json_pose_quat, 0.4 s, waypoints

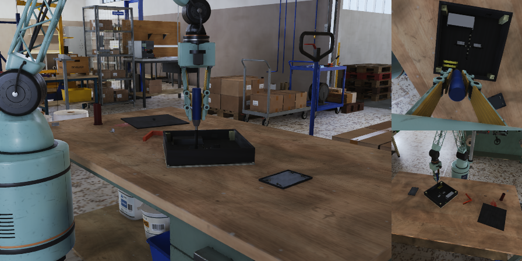R 242 -522 183, 1 0 -100, 28 -96 1, 31. Base. Camera -1076 -731 419, 96 15 -22, 16 -99 0
{"arm": {"position": [0.242, -0.522, 0.183], "rotation": [0.003, 0.990, 0.141, 0.004], "gripper": 0.031}, "base": [0.000, 0.000, 0.000]}

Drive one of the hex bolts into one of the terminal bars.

{"arm": {"position": [0.243, -0.522, 0.180], "rotation": [0.001, 0.990, 0.142, 0.000], "gripper": 0.000}}
